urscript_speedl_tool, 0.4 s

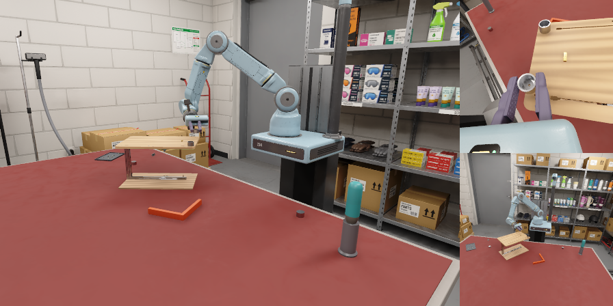R -159 237 1283, 21 42 -88, -97 -2 -24, 25. Base. Camera 450, 0 26 97, 100 -1 0

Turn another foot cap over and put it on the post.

speedl(in_tool([-0.015, 0.009, -0.020, -0.01, 0.01, 0.04]), a=5)
rq_move(180)
set_base([0.000, 0.000, 0.000])
